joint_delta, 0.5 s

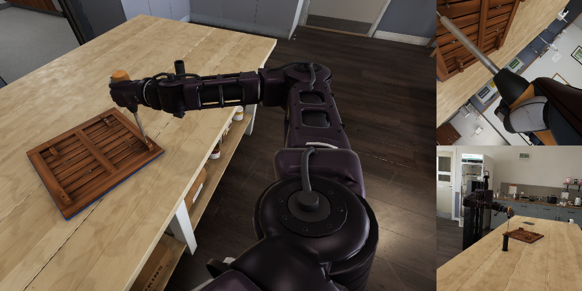R joints 68 71 -77 115 9 -33 -19, 594 -275 977, 90 -42 -12, 39 90 -21, 0, tips 30 51 87, 17 31 69, 5 25 65, -7 21 62, -18 23 63. Torso joints 585. Base. Head -51 50. Camera 100 -63 1301, 41 -50 -77, -77 -63 0

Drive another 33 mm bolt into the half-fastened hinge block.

R480497505496477504516500t498510494i501507475m499513481r499514481l499510474 B500500500
